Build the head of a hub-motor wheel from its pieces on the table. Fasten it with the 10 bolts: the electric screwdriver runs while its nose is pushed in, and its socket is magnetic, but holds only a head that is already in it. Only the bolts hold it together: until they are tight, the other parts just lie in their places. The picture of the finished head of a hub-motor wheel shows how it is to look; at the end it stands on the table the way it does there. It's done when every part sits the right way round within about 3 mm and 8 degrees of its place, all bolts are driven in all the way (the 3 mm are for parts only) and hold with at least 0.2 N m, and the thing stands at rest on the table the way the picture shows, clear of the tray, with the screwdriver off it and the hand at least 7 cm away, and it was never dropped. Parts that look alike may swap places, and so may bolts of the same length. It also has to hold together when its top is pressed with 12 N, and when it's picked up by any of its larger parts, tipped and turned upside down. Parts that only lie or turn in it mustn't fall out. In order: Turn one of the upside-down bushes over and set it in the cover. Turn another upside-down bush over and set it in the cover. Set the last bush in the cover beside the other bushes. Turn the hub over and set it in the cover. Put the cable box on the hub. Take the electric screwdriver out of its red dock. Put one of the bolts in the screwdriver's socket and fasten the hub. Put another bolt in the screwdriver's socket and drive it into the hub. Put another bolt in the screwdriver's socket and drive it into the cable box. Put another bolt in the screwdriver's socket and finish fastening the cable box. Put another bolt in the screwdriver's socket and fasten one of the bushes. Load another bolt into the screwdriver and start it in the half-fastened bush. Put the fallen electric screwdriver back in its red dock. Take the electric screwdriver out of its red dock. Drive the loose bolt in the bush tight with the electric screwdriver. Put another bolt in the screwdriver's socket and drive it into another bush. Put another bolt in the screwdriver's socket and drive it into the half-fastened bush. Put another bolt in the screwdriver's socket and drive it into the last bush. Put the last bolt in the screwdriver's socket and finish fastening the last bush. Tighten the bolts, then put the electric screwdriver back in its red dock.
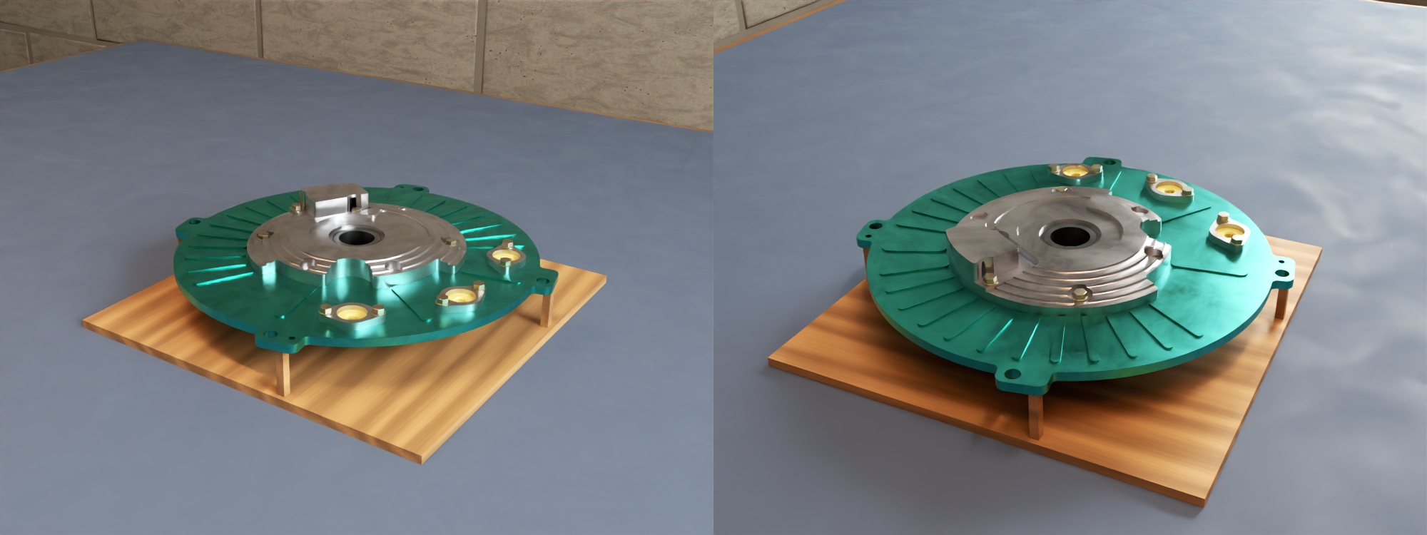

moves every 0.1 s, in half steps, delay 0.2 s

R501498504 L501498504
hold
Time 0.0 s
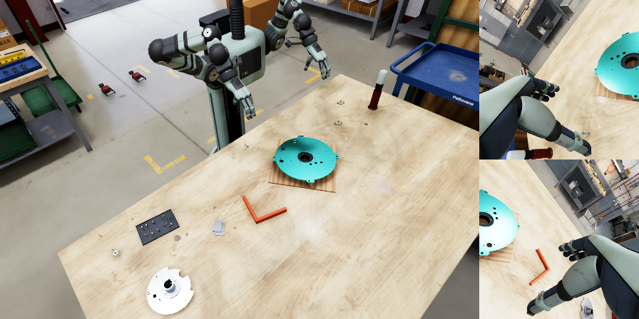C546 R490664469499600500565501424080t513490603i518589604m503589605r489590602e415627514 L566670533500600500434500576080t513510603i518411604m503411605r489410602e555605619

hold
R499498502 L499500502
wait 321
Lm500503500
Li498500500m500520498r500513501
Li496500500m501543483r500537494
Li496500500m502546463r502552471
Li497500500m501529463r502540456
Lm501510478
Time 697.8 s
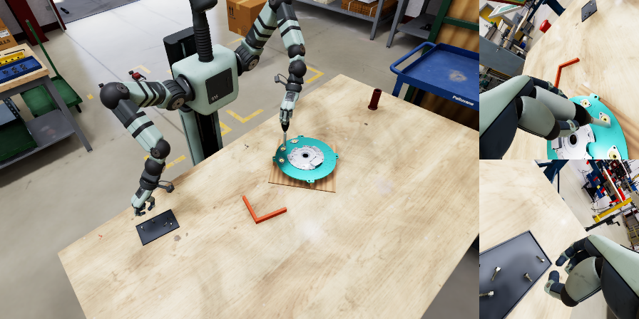C546 R395731407501600501424501436003t514528590i515551592m505536562r491534556e386634456 L532698493499600496539504592029t513482605i520441606m505441606r491465549e532610574

L501508504
hold
hold
hold
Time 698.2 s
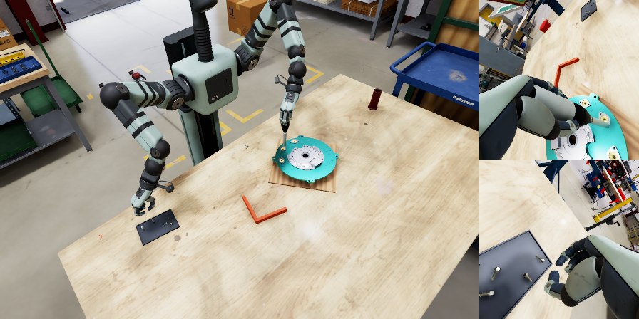C546 R395731407501600501424501436003t514528590i515551592m505536562r491534556e386634456 L532699493499600496539504592029t513482605i520441606m505441606r491465550e532611573

L501508504500500500500t500496499i499503499
Lt500499500i500501500m500501500
Lt500501500i500499500m500499500
hold
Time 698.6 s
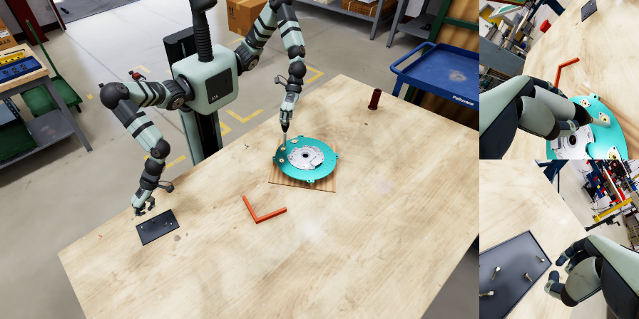C546 R395731407501600501424501436003t514528590i515551592m505536562r491534556e386634456 L532699493499600495539505592029t513483605i520441605m505441606r491465550e532611573

Lt500501500i500499500m500498500
Lt500501500i500499500
Lt500504500i500496500m500496500
hold
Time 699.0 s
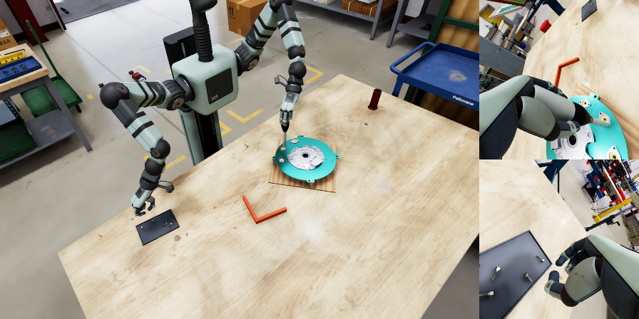C546 R395731407501600501424501436003t514528590i515551592m505536562r491534556e386634456 L532700493499600495539505592032t513484605i520439606m505439606r491465550e532611573

Lt500502500
hold
L501506504502500501500
L500506506504500501500
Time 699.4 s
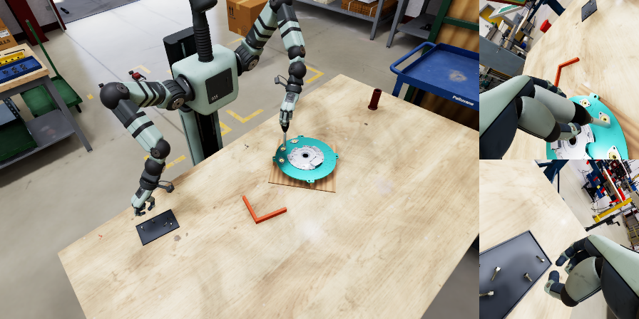C546 R395731407501600501424501436003t514528590i515551592m505536562r491534556e386634456 L532700493499600495539505592039t513487605i520435606m505436606r491465550e532611573

L500506506504500499500t500496500i500503500m500504500r500501505
L501506504504500499500t500494500i500506500m500506500
Lt500494500m500506500r500501504
Lt500494500i500506500m500507500
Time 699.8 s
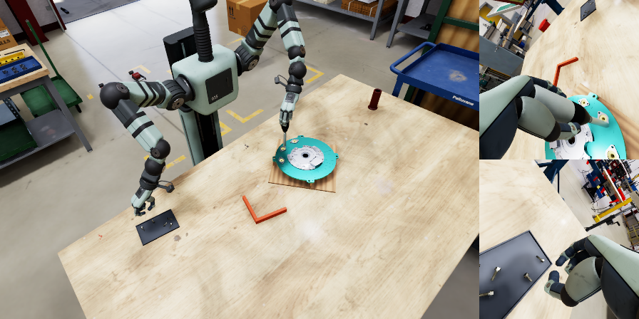C546 R395731407501600501424501436003t514528590i515551592m505536562r491534556e386634456 L532700493499600497539503592033t513484605i520438606m505439606r492466554e532611573

L500508506t500497499i499503499m500503498
Lt501484496i499508498m500509496r500500499
Lt502473491i498514496m500514494r500500497
L501508504t503468488i498517495m500517493
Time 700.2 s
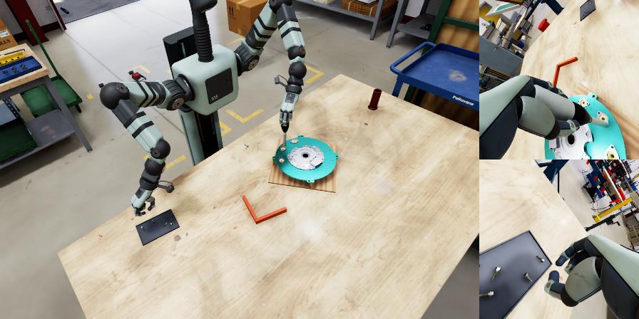C546 R395731407501600501424501436003t514528590i515551592m505536562r491534556e386634456 L532700493499600497539503592029t513482605i520440606m505441606r492466555e532611572

L501508504t503469488
Lt503469488i498517495m499517493r500500498
L500508506r500500498
Lr500500498
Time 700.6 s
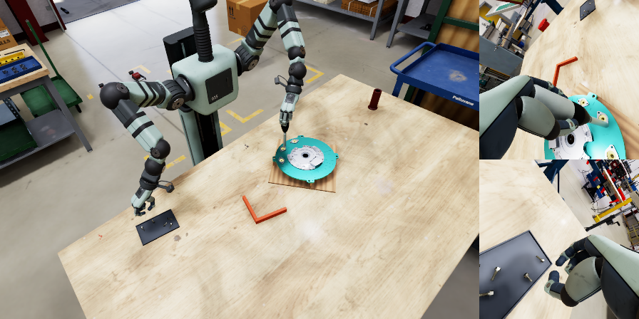C546 R395731407501600501424501436003t514528590i515551592m505536562r491534556e386634456 L532700493499600497539503592027t513480604i521441605m506441605r492466552e532611572

L501508504r500500498
L501508504r500499498
Lr500499498
L501510504r500499498
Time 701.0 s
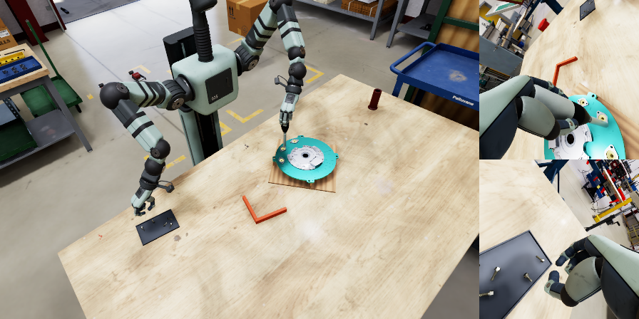C546 R395731407501600501424501436003t514528590i515551592m505536562r491534556e386634456 L532700493499600497539503592026t513480604i521441605m505442605r492466550e532611572

hold
Lr500499499
Lr500499499
hold
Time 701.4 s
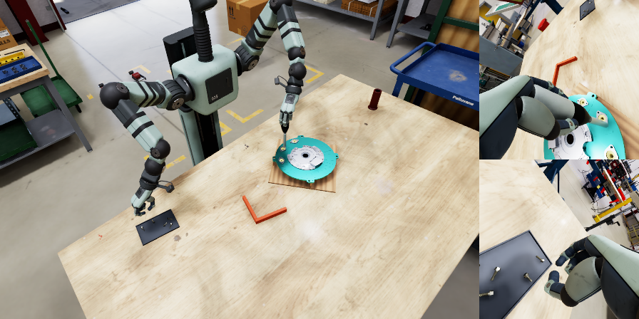C546 R395731407501600501424501436003t514528590i515551592m505536562r491534556e386634456 L532701493499600497539503592026t513480604i521441605m505442605r491465548e532611572

L500508506
Lt496468487i497518494m501514494
Lt490469487m501511495
L498510508t487469487i498519494
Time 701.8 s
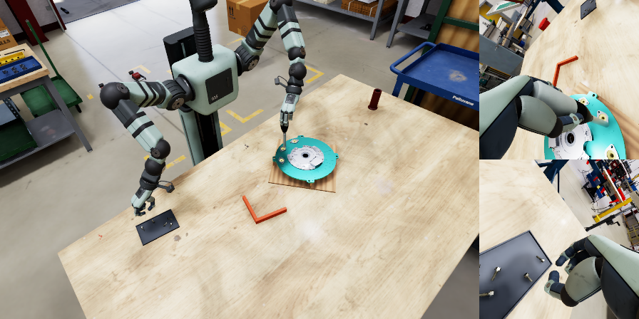C546 R395731407500600501424501436003t514528590i515551592m505536562r491534556e386634456 L532701493499600497538503592024t524480604i520440606m503446605r491464547e532611572

Lt493468487
Li499518494m501514494
Li498517495m501516494
hold
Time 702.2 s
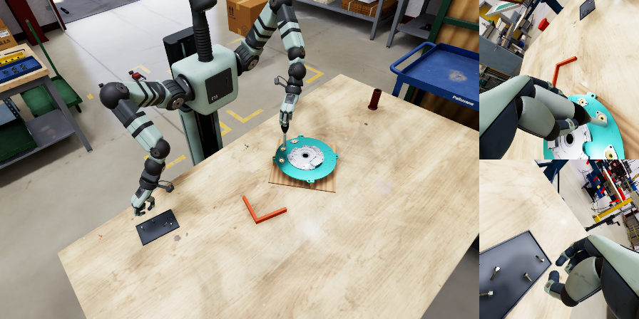C546 R395731407501600501424501436003t514528590i515551592m505536562r491534556e386634456 L532701493499600497539503592026t512481604i520441605m504442605r491464547e532611572

hold
Lt502469488m499517493
hold
hold
